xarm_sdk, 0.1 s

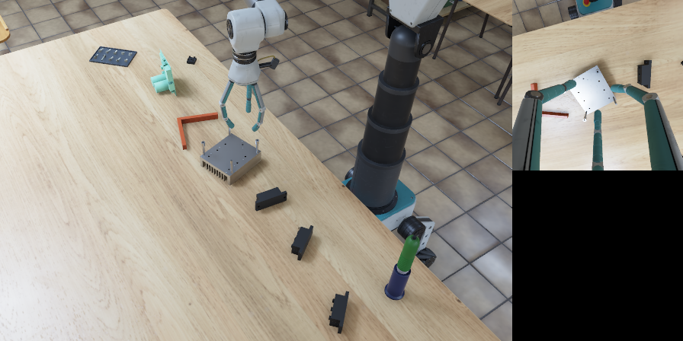R 507 -77 177, 0 0 -100, 69 73 0, 70, tips 0 -53 205, 31 18 205, -30 18 205. Base. Camera 1092 882 1141, -38 -58 -72, -84 54 1
arm.set_servo_cartesian([506.8, -76.8, 176.6, -179.8, 0.2, 136.7])
arm.set_gripper_position(339)
arm.move_thumb(0.0, -53.0, 205.1)
arm.move_index(30.7, 17.9, 204.9)
arm.move_middle(-30.4, 17.9, 204.8)
base.move(0.0, 0.0, 0.0)

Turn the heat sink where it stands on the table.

arm.set_servo_cartesian([502.9, -111.9, 140.9, -179.8, 0.0, 125.7])
arm.set_gripper_position(645)
arm.move_thumb(0.0, -73.8, 200.4)
arm.move_index(59.2, 33.9, 200.1)
arm.move_middle(-59.4, 33.9, 200.1)
base.move(-0.1, 0.0, 0.0)
